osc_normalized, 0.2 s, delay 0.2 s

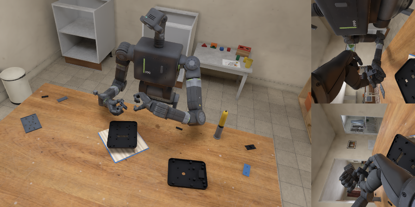R 361 -96 228, -4 85 53, 94 21 -27, 6, tips 18 32 106, 18 61 108, 6 45 63, -10 43 56, -22 42 51. L 352 -40 245, 5 -83 -55, 92 25 -30, 15, tips 17 -26 106, 17 -68 108, 6 -43 74, -10 -40 66, -21 -39 60. Base. Camera 1321 307 1126, -75 -17 -65, -28 96 7

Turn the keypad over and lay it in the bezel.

[0.001, -0.003, -0.001, 0.000, 0.000, 0.000, 1.00, 0.000, 0.000, 0.000, 0.000, 0.000, 0.000, 0.000, 0.000, 0.000, 0.000, 0.000, 0.000, 0.000, 0.000, 0.000, 0.004, -0.038, -0.028, 0.000, 0.000, 0.000, 0.69, 0.000, 0.000, 0.000, 0.000, 0.000, 0.000, 0.000, 0.000, 0.000, 0.000, 0.000, 0.000, 0.000, 0.000, 0.000, 0.000, 0.000, 0.000]
